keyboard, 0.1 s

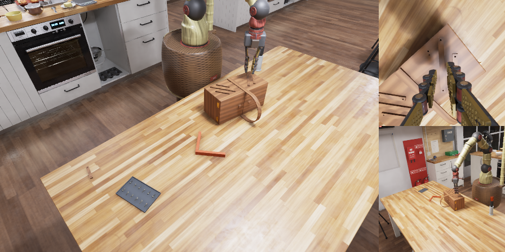R 285 612 1095, -1 100 0, 99 1 -13, 18. Base. Camera 1587, -2 67 74, 100 2 0

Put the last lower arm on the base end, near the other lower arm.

> d1 w1 B 0 -8 0.0
